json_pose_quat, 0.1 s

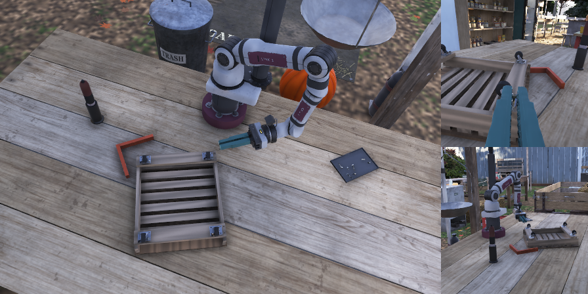R 217 64 107, 56 -82 -11, -83 -56 -4, 6. Camera 806 200 986, -54 -13 -83, -33 94 7
{"arm": {"position": [0.217, 0.064, 0.107], "rotation": [0.299, 0.653, -0.359, 0.596], "gripper": 0.006}}

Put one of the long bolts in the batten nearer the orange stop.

{"arm": {"position": [0.224, 0.054, 0.102], "rotation": [0.307, 0.658, -0.337, 0.599], "gripper": 0.000}}
